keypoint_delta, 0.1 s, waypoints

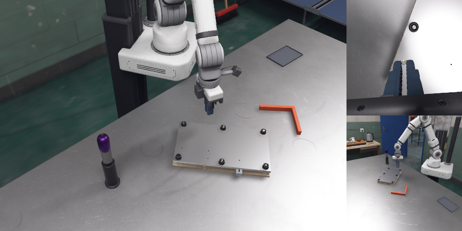R 123 773 804, 8 100 3, 31 1 -95, 6. Base. Camera 1651, 0 71 71, 100 0 0

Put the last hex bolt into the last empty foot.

R439511436536496498527496505 B500500500
